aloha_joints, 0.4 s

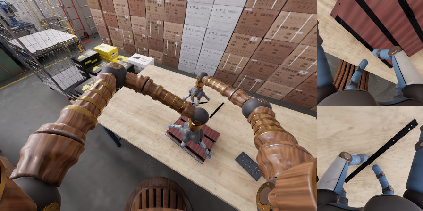R joints 37 69 -91 59 72 -78 16, 824 -329 24, 0 0 -100, 99 15 0, 27, tips 0 -24 179, 146 0 158, 0 23 179, -144 0 159. L joints -2 87 -110 110 80 -72 -108, 410 -184 119, 0 1 -100, 74 -67 0, 28, tips 0 24 179, 146 0 158, 0 -23 179, -146 0 157. Torso joints 354. Base. Head 0 50. Camera 116 -3 834, 64 0 -77, 0 -100 0
[-0.029, 1.527, -1.923, 1.925, 1.398, -1.262, -1.889, 0.14, 0.000, 0.024, 0.179, 0.146, 0.000, 0.158, 0.000, -0.023, 0.179, -0.146, 0.000, 0.157, 0.642, 1.200, -1.596, 1.032, 1.256, -1.363, 0.282, 0.14, 0.000, -0.024, 0.179, 0.146, 0.000, 0.158, 0.000, 0.023, 0.179, -0.144, 0.000, 0.159, 0.354, 0.000, 0.000, 0.000, 0.001, 0.874]

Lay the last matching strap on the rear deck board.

[-0.029, 1.527, -1.923, 1.924, 1.398, -1.262, -1.890, 0.14, 0.000, 0.024, 0.179, 0.145, 0.000, 0.158, 0.000, -0.024, 0.179, -0.145, 0.000, 0.158, 0.641, 1.191, -1.598, 1.028, 1.247, -1.353, 0.281, 0.12, 0.000, -0.020, 0.179, 0.146, 0.000, 0.158, 0.000, 0.021, 0.179, -0.147, 0.000, 0.157, 0.354, 0.000, 0.000, 0.000, -0.002, 0.875]
